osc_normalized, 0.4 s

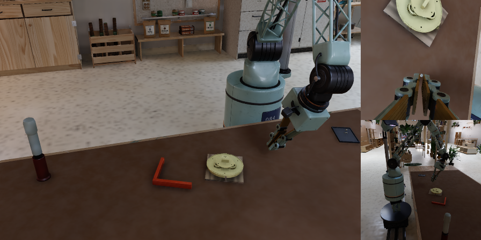R 452 -329 81, -45 -2 -89, -87 25 43, 6. Base. Camera 1111 -1125 736, -74 45 -49, 52 85 0

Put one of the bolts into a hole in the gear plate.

[-0.053, -0.543, 0.030, -0.345, -0.249, -0.606, 0.94, 0.000, 0.000, 0.000]
